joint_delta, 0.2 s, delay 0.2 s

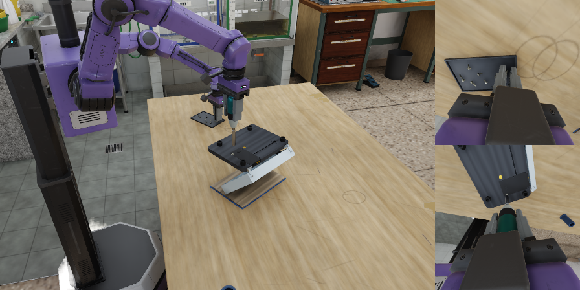R joints 169 20 -9 108 -2 -70 8, 450 -370 324, -1 0 -100, 17 -98 0, 36. L joints 90 2 37 42 -27 -68 54, 632 128 25, 0 0 -100, 16 -99 0, 11. Torso joints 764. Base. Camera 7 -1210 827, 35 76 -55, 90 -43 -1

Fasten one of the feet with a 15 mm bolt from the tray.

R503500500501500500500490 L510496473509526512622500 B500500500
